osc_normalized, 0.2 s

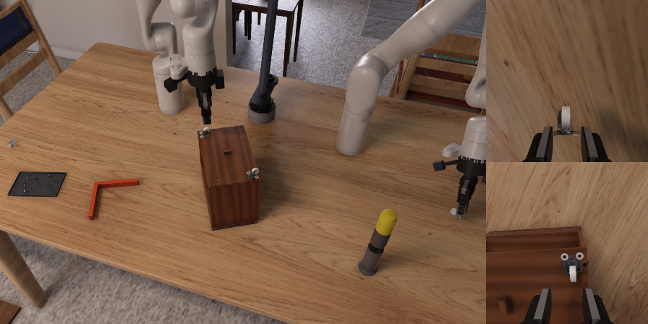R 350 -60 263, 1 3 -100, -89 -45 -3, 27. L 268 664 60, 43 10 -89, -86 35 -38, 24. Camera 1150 309 967, -67 -22 -71, -32 95 1

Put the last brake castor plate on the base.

[0.061, 0.088, 0.213, 0.194, 0.011, -0.210, 0.36, 0.009, -0.034, 0.053, -0.041, 0.002, 0.002, 0.66]
